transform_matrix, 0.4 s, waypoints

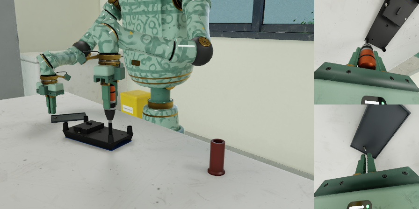R 482 -148 42, 0 -1 -100, -35 94 -1, 6. L 469 287 159, 1 0 -100, -87 -49 -1, 36. Base. Camera 968 1070 395, -64 -72 -25, -75 66 0
right matrix: -0.937 -0.350 -0.001 0.482 -0.350 0.937 -0.007 -0.148 0.003 -0.006 -1.000 0.042; gripper: 0.006
left matrix: 0.495 -0.869 0.008 0.469 -0.869 -0.495 -0.004 0.287 0.007 -0.005 -1.000 0.159; gripper: 0.036
base: 0.000 0.000 0.000

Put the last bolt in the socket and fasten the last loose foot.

right matrix: -0.907 -0.422 -0.003 0.470 -0.422 0.907 -0.008 -0.152 0.006 -0.006 -1.000 0.021; gripper: 0.008
left matrix: 0.495 -0.869 0.006 0.470 -0.869 -0.495 0.002 0.287 0.002 -0.006 -1.000 0.196; gripper: 0.027
